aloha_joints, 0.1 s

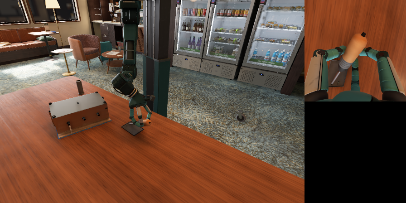R joints -53 22 85 45 -104 52, 283 452 96, 9 51 -86, 99 2 12, 30, tips 0 -33 152, 15 9 149, -16 9 149. Torso joints 689. Base. Camera 618 1034 616, -49 -71 -50, -83 56 1
[-0.927, 0.378, 1.489, 0.780, -1.824, 0.902, 0.20, 0.000, -0.033, 0.152, 0.015, 0.009, 0.149, -0.016, 0.009, 0.149, 0.689, 0.000, 0.000, 0.000]

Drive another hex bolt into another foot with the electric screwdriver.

[-0.920, 0.368, 1.508, 0.784, -1.833, 0.904, 0.10, 0.000, -0.007, 0.140, 0.012, -0.003, 0.145, -0.011, -0.003, 0.145, 0.689, 0.000, 0.000, 0.000]
